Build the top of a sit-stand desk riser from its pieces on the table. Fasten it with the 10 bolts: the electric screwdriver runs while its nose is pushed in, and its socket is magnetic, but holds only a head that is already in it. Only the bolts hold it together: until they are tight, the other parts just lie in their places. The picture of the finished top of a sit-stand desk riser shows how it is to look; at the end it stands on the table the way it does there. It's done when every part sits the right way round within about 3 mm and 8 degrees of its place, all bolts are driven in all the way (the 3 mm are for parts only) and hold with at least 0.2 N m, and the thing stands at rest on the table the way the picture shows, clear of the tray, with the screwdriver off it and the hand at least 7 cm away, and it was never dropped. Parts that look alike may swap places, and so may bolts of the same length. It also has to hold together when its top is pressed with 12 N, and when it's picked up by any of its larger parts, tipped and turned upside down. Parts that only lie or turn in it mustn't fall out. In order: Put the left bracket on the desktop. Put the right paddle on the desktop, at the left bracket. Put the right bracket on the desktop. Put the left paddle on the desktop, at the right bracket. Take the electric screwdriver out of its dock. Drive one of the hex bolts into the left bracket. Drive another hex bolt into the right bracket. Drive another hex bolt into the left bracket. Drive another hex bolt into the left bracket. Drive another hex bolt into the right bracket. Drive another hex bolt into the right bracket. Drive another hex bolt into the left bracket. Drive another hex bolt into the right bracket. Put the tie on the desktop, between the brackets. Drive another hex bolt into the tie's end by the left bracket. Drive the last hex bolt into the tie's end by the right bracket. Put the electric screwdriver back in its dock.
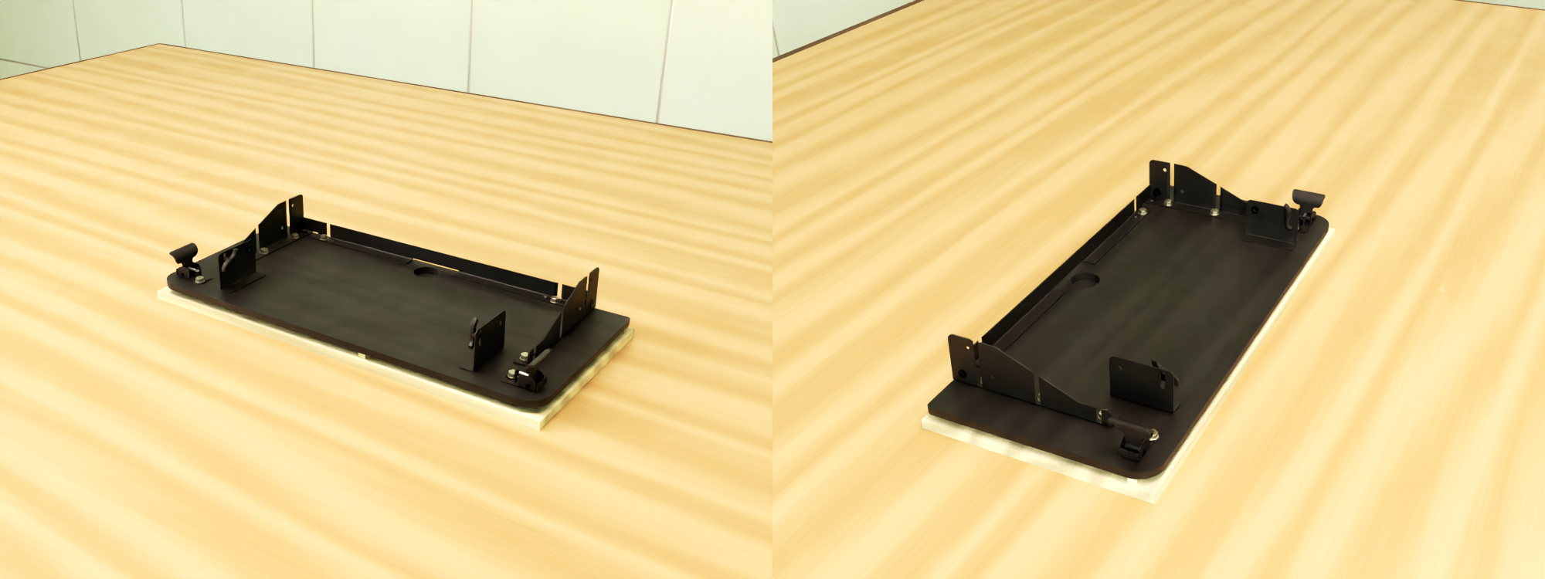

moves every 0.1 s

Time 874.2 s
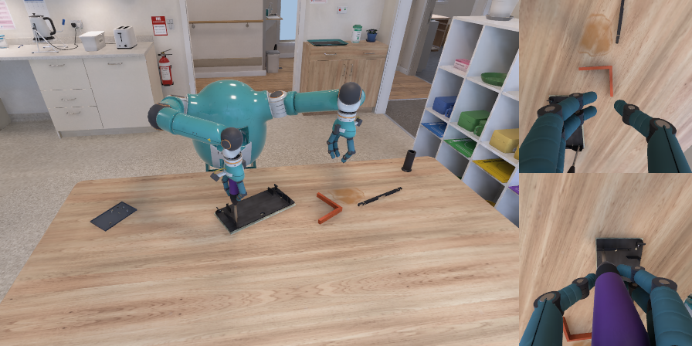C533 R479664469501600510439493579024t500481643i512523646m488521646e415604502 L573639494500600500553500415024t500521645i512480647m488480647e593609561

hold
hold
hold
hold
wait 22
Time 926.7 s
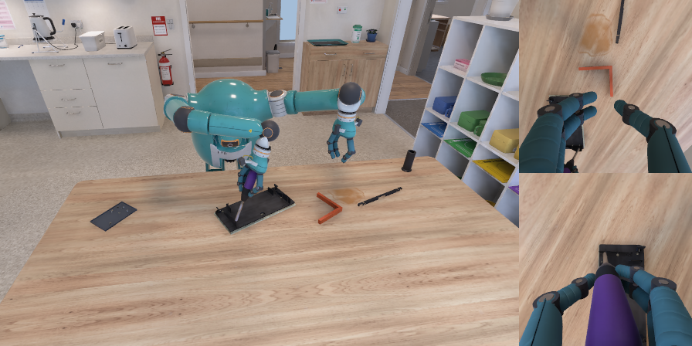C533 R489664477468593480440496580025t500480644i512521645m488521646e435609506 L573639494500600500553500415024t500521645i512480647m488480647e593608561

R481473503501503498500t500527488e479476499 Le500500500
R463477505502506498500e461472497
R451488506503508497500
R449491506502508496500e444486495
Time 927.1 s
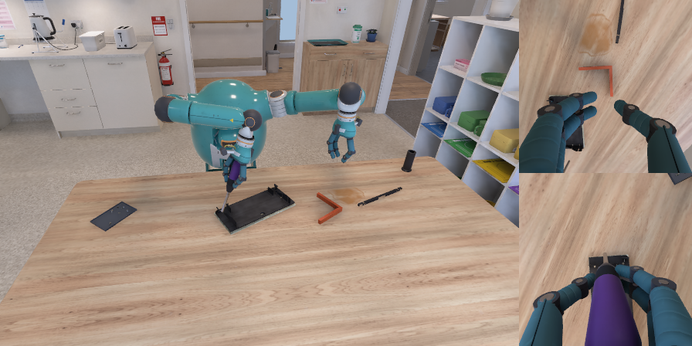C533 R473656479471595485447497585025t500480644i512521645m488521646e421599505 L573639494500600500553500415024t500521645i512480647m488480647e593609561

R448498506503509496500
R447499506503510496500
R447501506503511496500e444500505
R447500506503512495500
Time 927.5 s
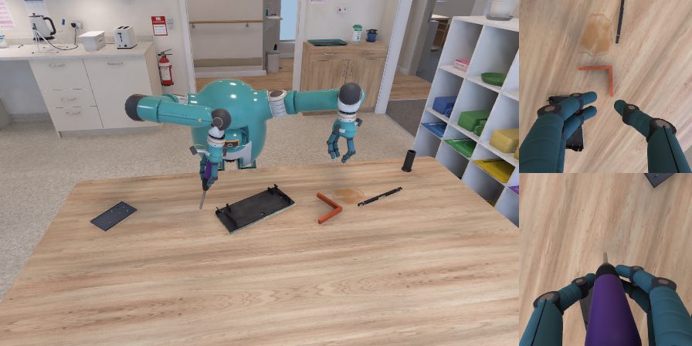C533 R450656481476597493460497592025t500480644i512521645m488521646e396597505 L573639494500600500553500415024t500521645i512480647m488480647e593608561

R447500506503512495500
R448500506502511495500e447501518
R448502507502512495500
R449501507502512495500
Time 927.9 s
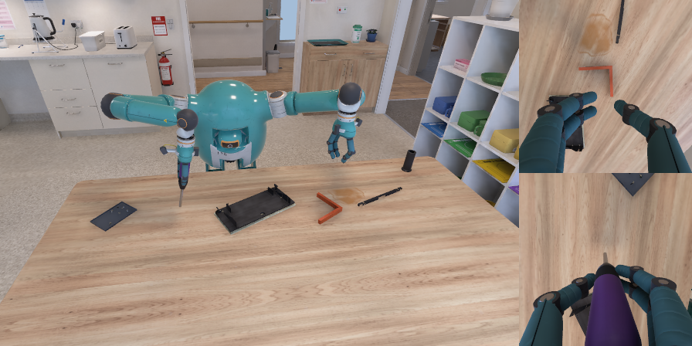C533 R428657484483599499477497597025t500480644i512521645m488521646e372599513 L573639494500600500553500415024t500521645i512480647m488480647e593609561

R449500508501511495500e451503530
R447501509501511495500
R447501510501511495500
R447502509501511495500
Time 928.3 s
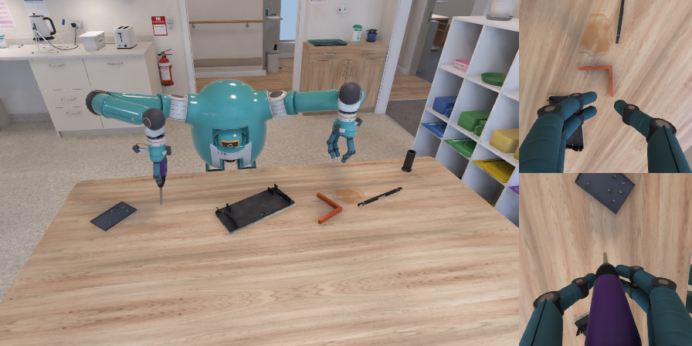C533 R405658488491600502493497600024t500480644i512521645m488521646e351601527 L573639494500600500553500415024t500521645i512480647m488480647e593609561

R447502509500511495500
R448502511500510495500
R448502511500509495500
R448503511500509496500
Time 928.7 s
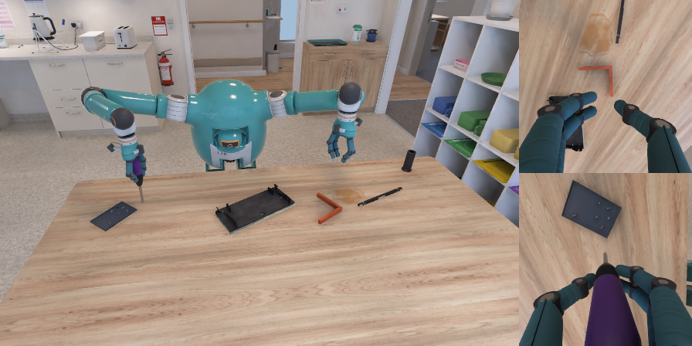C533 R382659492500600503507497600024t500480644i512521645m488521646e337604546 L573639494500600500553500415024t500521645i512480647m488480647e593609561

R448504512500508497500
R451506512500507497500
R459509510500506497500
R471511507500504498500
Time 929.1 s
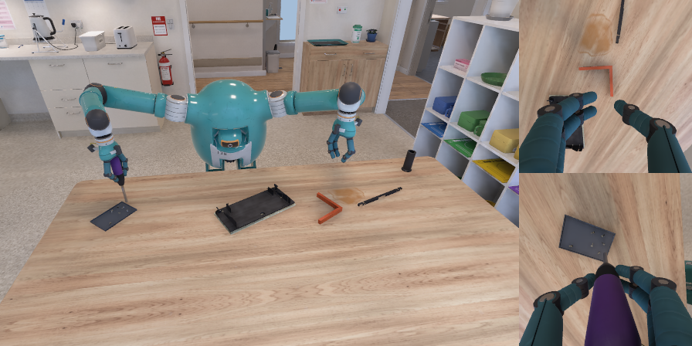C533 R363663497505600502517497598024t500480644i512521645m488521646e330606563 L573639495500600500553500415024t500521645i512480647m488480647e593609561

R485511504
R495511502
R500507500
hold
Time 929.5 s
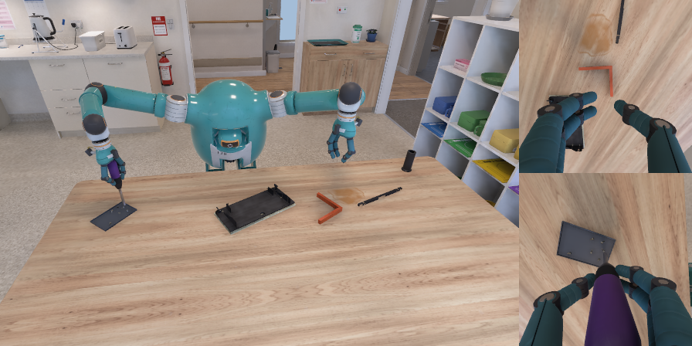C533 R361667498505600502518497598024t500480644i512521645m488521646e330606565 L573639494500600500553500415024t500521645i512480647m488480647e593609561

hold
hold
hold
hold
hold
hold
hold
hold
Ri500477492
hold
hold
Rt500527487
hold
hold
hold
hold
hold
hold
hold
hold
hold
hold
hold
hold
hold
hold
hold
hold
hold
hold
hold
Ri500477491
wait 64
R497500500499500500500
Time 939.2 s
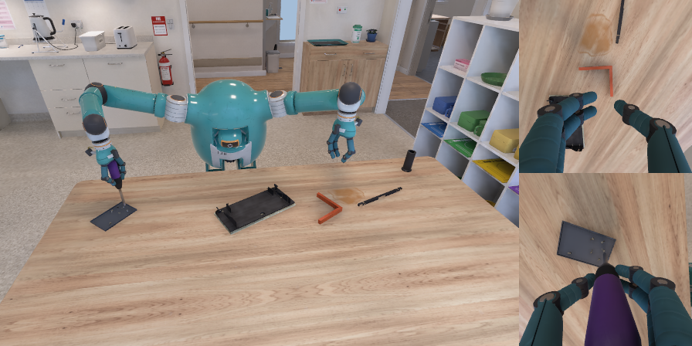C533 R361667498505600502518497598024t500480644i512521646m488521646e330606565 L573639494500600500553500415024t500521645i512480647m488480647e593609561

R495502500
R496504501
R497504500
R499503500
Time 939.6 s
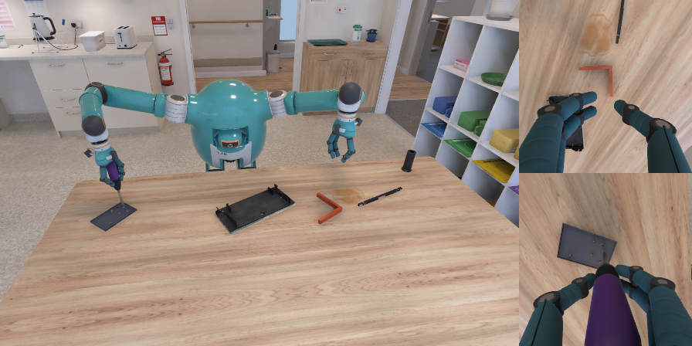C533 R359669498505600502518498598024t500480644i512521646m488521646e330606566 L573639494500600500553500415024t500521645i512480647m488480647e593609561

R500502500
hold
R500500500
R500500500
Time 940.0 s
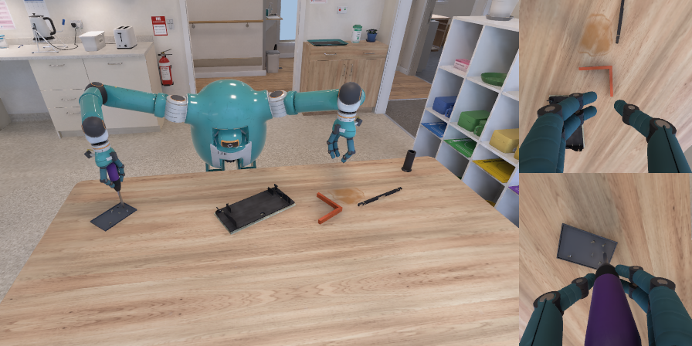C533 R359670498505600502518498598024t500480644i512521646m488521646e330606566 L573639494500600500553500415024t500521645i512480647m488480647e593609561

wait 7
Ri500477490
hold
hold
R500500500
hold
hold
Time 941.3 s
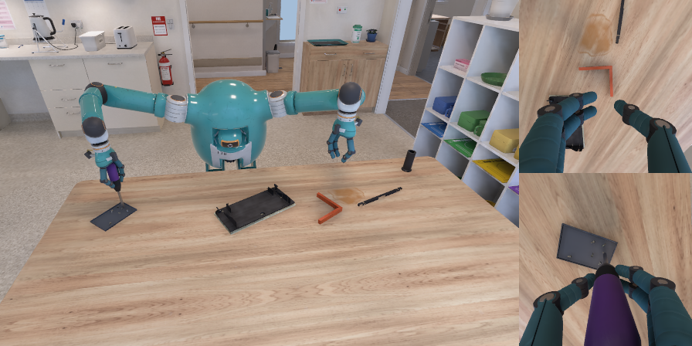C533 R359670497505600502518498598024t500480644i512521646m488521646e330606566 L573639495500600500553500415024t500521645i512480647m488480647e593609561

hold
hold
hold
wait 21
R499500499500502500500
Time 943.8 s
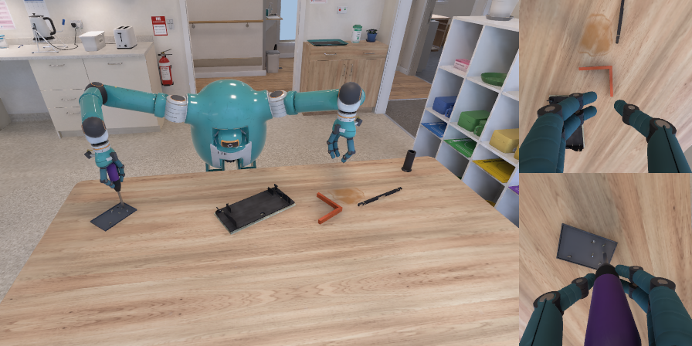C533 R359670497505600502518498598024t500480644i512521646m488521646e330606566 L573639494500600500553500415024t500521645i512480647m488480647e593609561

R498500498500503500500
R496499495500506500500
R494499492500510500500
R491499489500514501500
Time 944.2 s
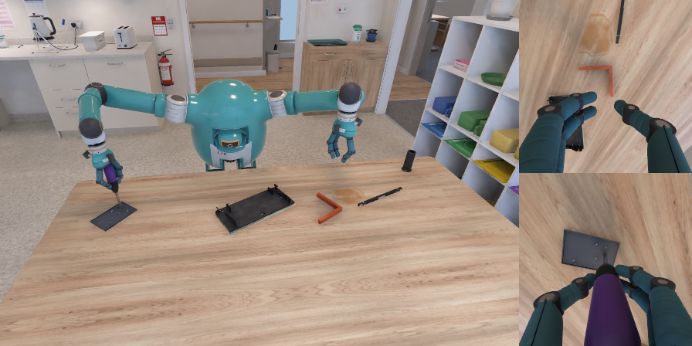C533 R357670495505600501529497596024t500480644i512521646m488521646e330606565 L573639494500600500553500415024t500521645i512480647m488480647e593609561

R490499486500517501500
R488499484500519500500
R487499484500519500500
R487499485499519500500
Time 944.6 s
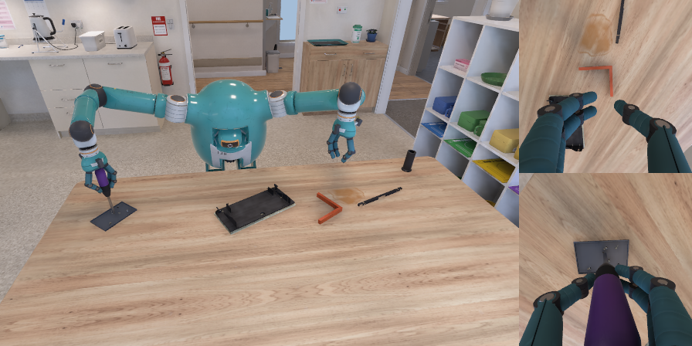C533 R352670488505600500554497584024t500480644i512521646m488521646e331606561 L573639494500600500553500415024t500521645i512480647m488480647e593609561

R488499485499519500500
R488499485500519500500
R488499485500519500500
R487500485500520501500
